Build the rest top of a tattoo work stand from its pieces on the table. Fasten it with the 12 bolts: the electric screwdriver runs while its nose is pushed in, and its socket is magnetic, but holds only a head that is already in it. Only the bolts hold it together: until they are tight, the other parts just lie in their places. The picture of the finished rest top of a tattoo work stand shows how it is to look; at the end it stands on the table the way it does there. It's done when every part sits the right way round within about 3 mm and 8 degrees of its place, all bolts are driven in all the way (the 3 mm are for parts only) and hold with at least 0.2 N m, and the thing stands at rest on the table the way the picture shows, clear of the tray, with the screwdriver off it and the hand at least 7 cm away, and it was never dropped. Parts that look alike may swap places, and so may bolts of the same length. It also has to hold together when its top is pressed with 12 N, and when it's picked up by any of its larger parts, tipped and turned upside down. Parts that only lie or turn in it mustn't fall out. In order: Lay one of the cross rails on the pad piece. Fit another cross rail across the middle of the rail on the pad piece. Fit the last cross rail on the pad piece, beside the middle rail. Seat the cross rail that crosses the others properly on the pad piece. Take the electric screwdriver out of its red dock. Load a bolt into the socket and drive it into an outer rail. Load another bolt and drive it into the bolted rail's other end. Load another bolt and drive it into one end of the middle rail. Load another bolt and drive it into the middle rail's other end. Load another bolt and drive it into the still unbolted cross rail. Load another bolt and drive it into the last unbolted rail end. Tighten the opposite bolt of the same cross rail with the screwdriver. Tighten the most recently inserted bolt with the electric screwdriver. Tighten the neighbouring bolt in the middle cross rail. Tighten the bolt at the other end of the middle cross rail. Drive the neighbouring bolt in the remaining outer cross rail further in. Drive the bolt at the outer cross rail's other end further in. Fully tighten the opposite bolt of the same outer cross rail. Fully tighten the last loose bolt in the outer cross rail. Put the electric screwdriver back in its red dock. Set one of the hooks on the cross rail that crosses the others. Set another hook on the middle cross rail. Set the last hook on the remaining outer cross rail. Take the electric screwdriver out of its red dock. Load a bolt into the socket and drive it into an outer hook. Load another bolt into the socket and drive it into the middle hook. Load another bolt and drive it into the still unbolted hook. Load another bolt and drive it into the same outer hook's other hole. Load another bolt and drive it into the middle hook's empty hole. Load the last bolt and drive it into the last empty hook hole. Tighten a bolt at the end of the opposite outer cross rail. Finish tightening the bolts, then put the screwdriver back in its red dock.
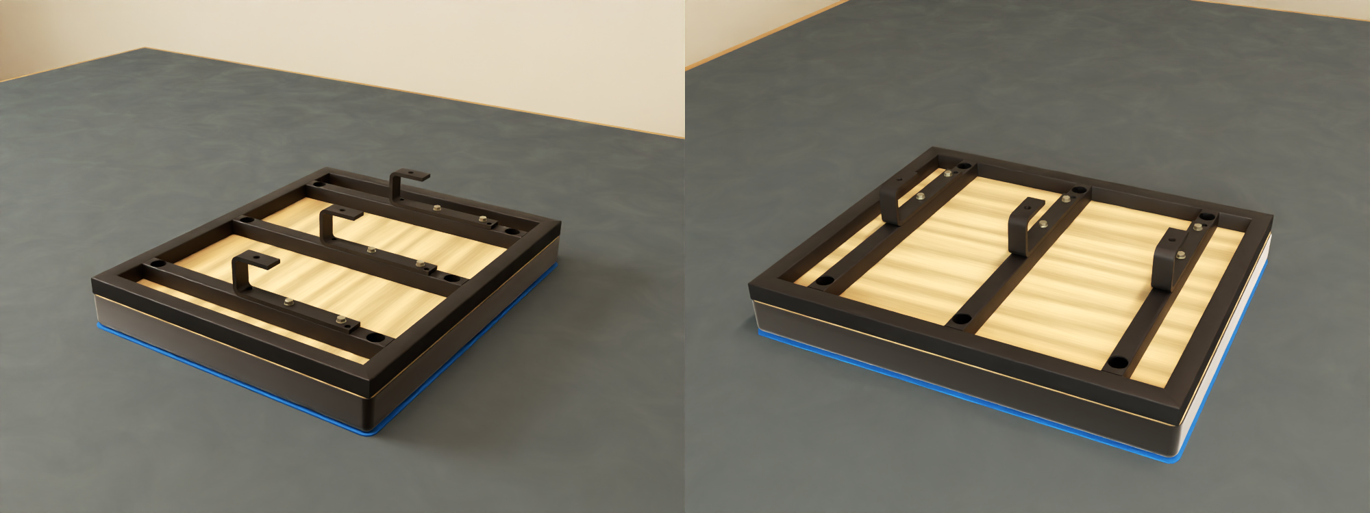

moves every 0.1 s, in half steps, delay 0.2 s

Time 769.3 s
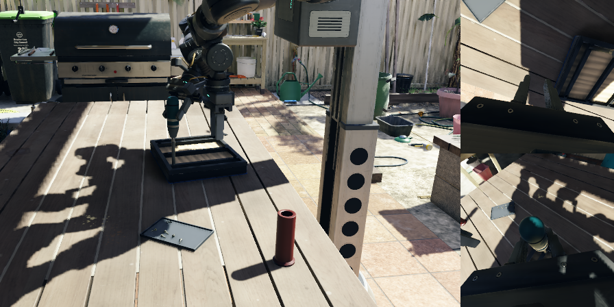C520 R458585566464563431411499546036e468531677 L492592540500600500465500594028e500497485

hold
hold
hold
hold
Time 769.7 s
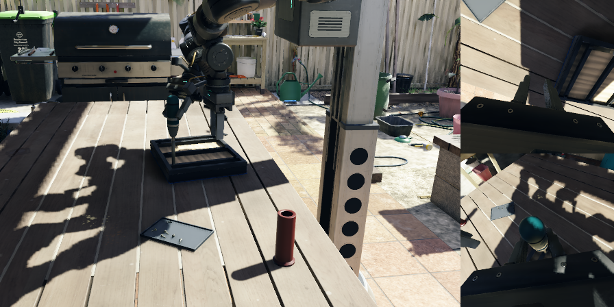C520 R458585566463563431411499546036e468531677 L493591540500600500465500594028e500497485

R502512500
R500526500500502502500
R500514500
R498488500500502500500
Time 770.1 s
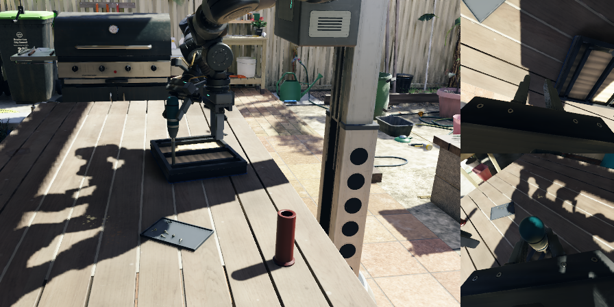C520 R458587566463563432412499547036e468532677 L493591540500600500465500594028e500497485

R498484500500502500500
R498490500500502500500
hold
hold
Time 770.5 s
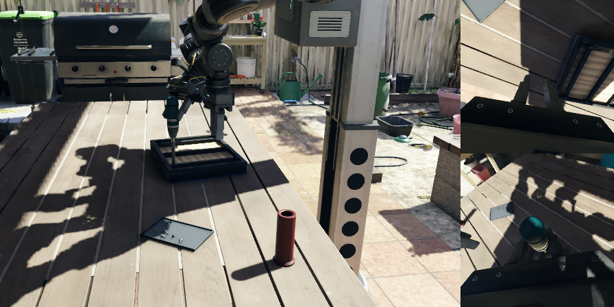C520 R458586566462563432412499548036e468531677 L492592540500600500465500594028e500497485

hold
hold
hold
hold
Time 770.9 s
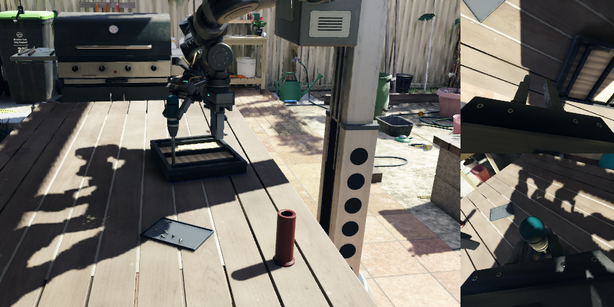C520 R458585566462563432412499548036e468531677 L493591540500600500465500594028e500497485

R502496500500488502500
R504496500500474502500
R502498502500476500500
hold
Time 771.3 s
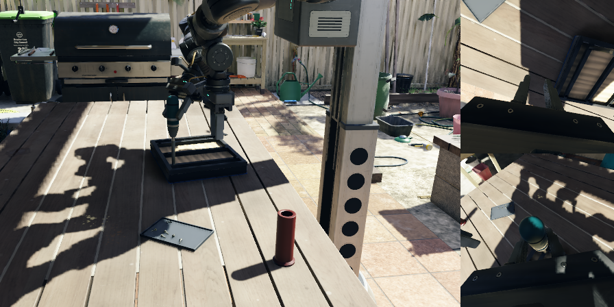C520 R458585566467563430409498541036e467529678 L493591540500600500465500594028e500497485

R500498502500496500500
hold
hold
hold
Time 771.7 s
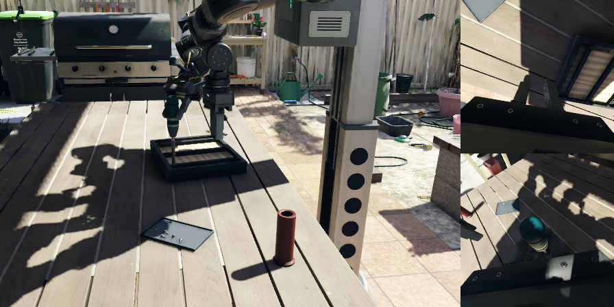C520 R458585566472563428406499535036e466528679 L493591540500600500465500594028e500497485

R500500500
R500514500
R500528500498502500500
R500514502
R500488502500502502500
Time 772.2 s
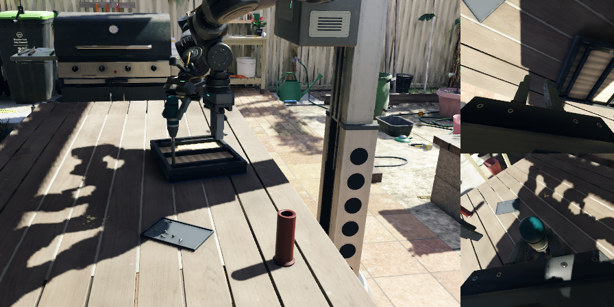C520 R458586566472563428407499536036e467530679 L493591540500600500465500594028e500497485

R500484500502502500500
hold
R500494500500502500500
hold
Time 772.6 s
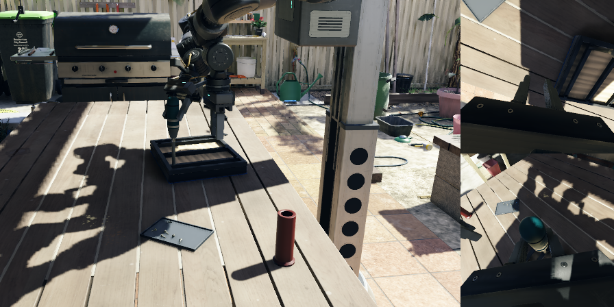C520 R458586566471563428407499537036e467529678 L493592540500600500465500594028e500497485

hold
hold
hold
hold
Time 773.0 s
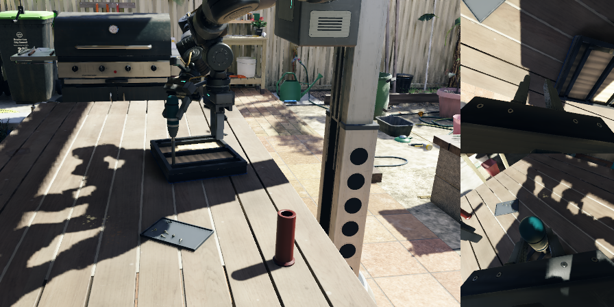C520 R458585566470563428407499538036e467529678 L493591540500600500465500594028e500497485

R502510502
R502524502
R500514502500502500500
R500488502
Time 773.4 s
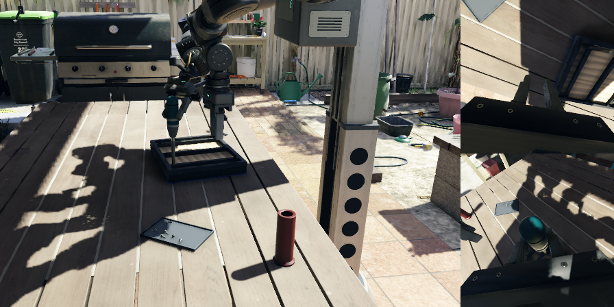C520 R458586566470563428407499538036e467530678 L493591540500600500465500594028e500497485

R498484500500502500500
R500490500500502500500
R500490500500502500500
R502494502
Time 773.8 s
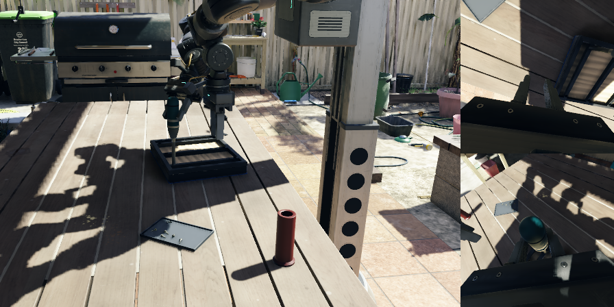C520 R458586566469563429408499539036e467530678 L492592540500600500465500594028e500497485

hold
hold
hold
hold
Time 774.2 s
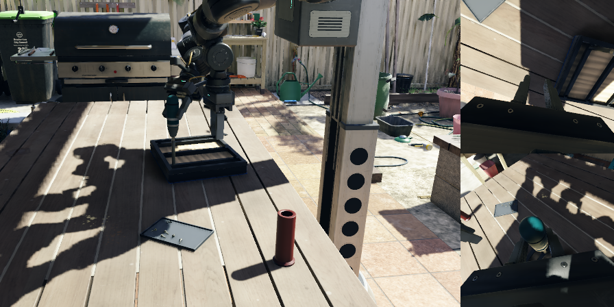C520 R458585566469563429408499539036e467529678 L493591540500600500465500594028e500497485

R502510502
R502526502500502500500
R502516502
R502490502500502500500
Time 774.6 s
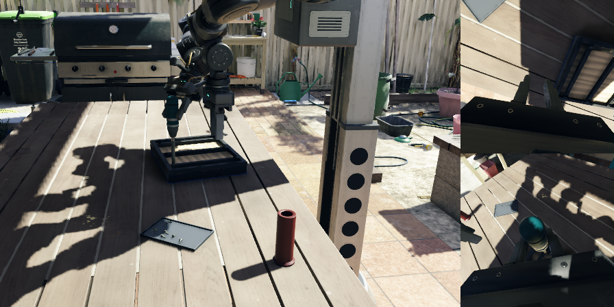C520 R458586566469563429408499539036e468531678 L493591540500600500465500594028e500497485

R500484500500502500500e492486497
hold
R500490500500502500500
hold
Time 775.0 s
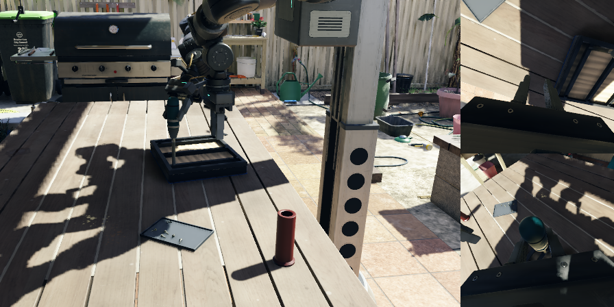C520 R458586566468563429409499541036e467529678 L492592540500600500465500594028e500497485

hold
hold
hold
hold
